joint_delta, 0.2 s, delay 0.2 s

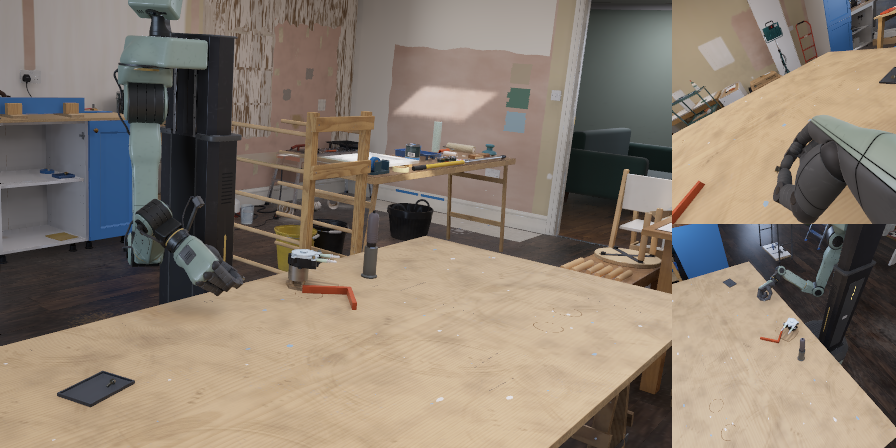R joints -57 4 121 39 -82 37, 179 505 80, -72 40 -57, 58 80 -17, 0, tips 22 47 129, 25 64 131, 8 54 76, -13 52 68. Torso joints 505. Base. Camera 1357 1699 615, -77 -60 -22, -63 78 7

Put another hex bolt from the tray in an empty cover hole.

R452456516609524454500t501505497i501494497m500500500r500500500 B500500500
